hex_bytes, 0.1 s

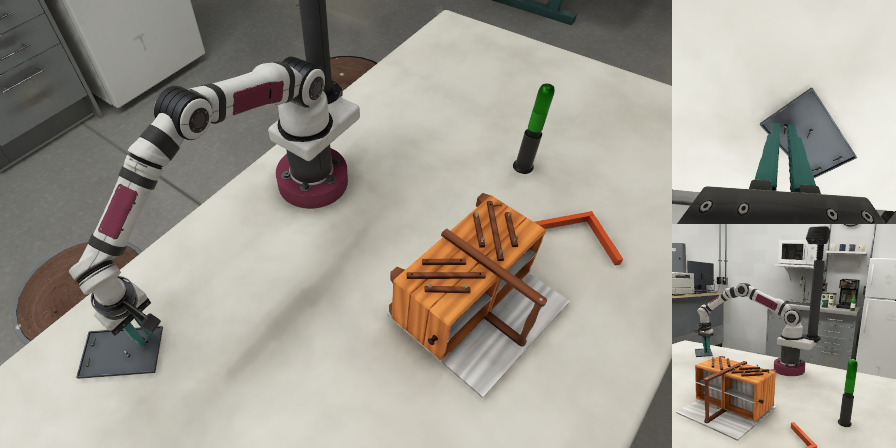R -422 894 463, -5 100 6, -62 2 -78, 10. Camera 921, -5 78 63, 100 6 0

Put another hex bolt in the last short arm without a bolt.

7FE7FA7D78226D7801DFB
